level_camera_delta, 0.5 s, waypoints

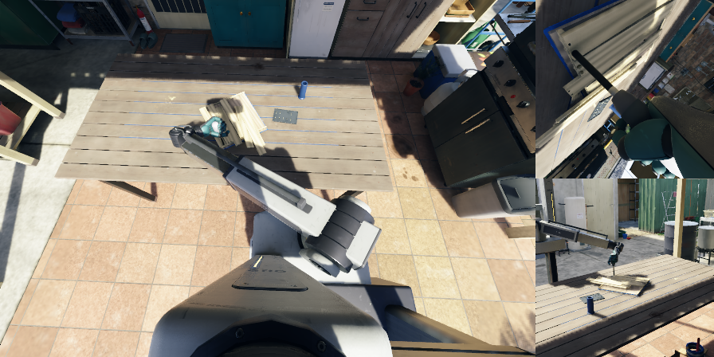R -183 729 534, 99 14 -9, 5 25 97, 0, tips 36 65 101, 19 31 73, 6 28 74, -8 26 69, -21 27 67. Base. Camera 884, 0 93 36, 100 0 0

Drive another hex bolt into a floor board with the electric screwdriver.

R498501501499502494500t498503498i500499495m500501500r500502484l505501483 B500500500
